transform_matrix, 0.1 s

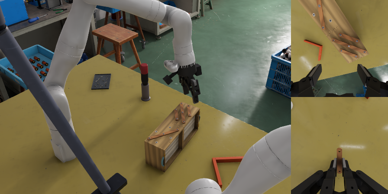R 359 -584 110, -1 43 -90, 100 5 2, 12. L 471 8 219, 0 -23 -97, 49 85 -20, 85. Camera -348 -544 945, 57 56 -60, 68 -73 -4
right matrix: -0.057 0.998 -0.005 0.359 0.901 0.053 0.431 -0.584 0.431 0.020 -0.902 0.110; gripper: 0.012
left matrix: -0.873 0.487 0.002 0.471 0.474 0.851 -0.226 0.008 -0.112 -0.196 -0.974 0.219; gripper: 0.085

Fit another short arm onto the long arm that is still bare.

right matrix: -0.048 0.999 -0.003 0.366 0.836 0.042 0.548 -0.532 0.547 0.024 -0.837 0.126; gripper: 0.008
left matrix: -0.910 0.414 0.001 0.467 0.386 0.851 -0.357 0.005 -0.149 -0.324 -0.934 0.234
